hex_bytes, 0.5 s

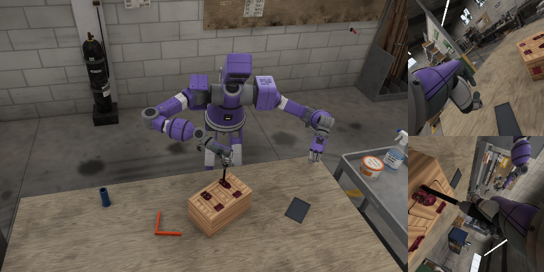R 155 1088 1053, 21 32 -92, 97 7 25, 0, tips 65 96 78, 21 30 72, 6 28 62, -12 25 57. L 567 1090 1107, -14 94 -31, 39 34 86, 7, tips 17 -31 106, 18 -63 108, 7 -43 74, -10 -40 66. Base. Camera 1386, 2 64 77, 100 -3 0

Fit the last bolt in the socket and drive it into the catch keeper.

8077FF806800800800FFF800800800800800800800800800800800800800800800800800800EBB800800800800800800800800800800800800800800800
